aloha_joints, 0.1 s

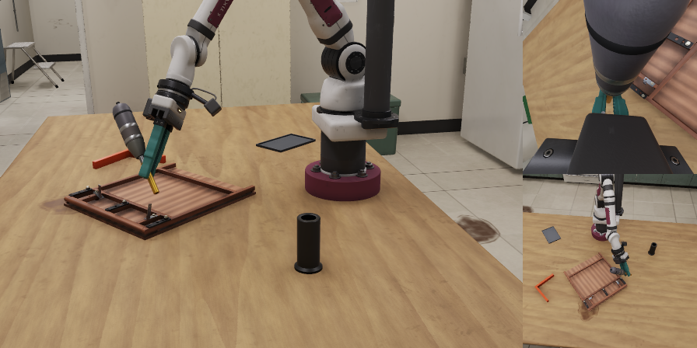R joints -15 26 119 65 20 -30, 423 187 890, 38 39 -84, -31 -80 -51, 10. Camera 360 1285 1254, -13 -94 -33, -99 14 -2
[-0.270, 0.456, 2.072, 1.136, 0.351, -0.528, 0.13]

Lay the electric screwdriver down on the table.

[-0.356, 0.461, 2.044, 0.943, 0.388, -0.160, 0.01]
